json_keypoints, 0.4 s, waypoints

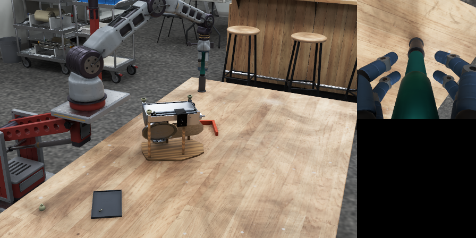R 597 664 147, 0 0 -100, -34 94 0, 58, tips 19 -37 147, 18 37 147, -18 37 147, -18 -36 147. Base. Camera 1390 -1491 825, -36 84 -40, 91 41 2
{"arm": {"points": [596.2, 664.6, 266.7, 609.8, 627.6, 146.8, 583.4, 701.0, 146.6], "thumb": [18.5, -37.1, 146.8], "index": [18.4, 36.9, 146.9], "middle": [-18.4, 36.5, 146.9], "ring": [-18.4, -36.5, 146.8]}, "base": [0.0, 0.0, 0.000]}

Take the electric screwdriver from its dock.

{"arm": {"points": [597.2, 664.7, 264.7, 609.4, 627.6, 144.8, 583.8, 701.0, 144.7], "index": [18.4, 36.7, 147.2], "middle": [-18.4, 37.2, 147.1], "ring": [-18.4, -37.1, 147.1]}, "base": [0.0, 0.1, 0.000]}
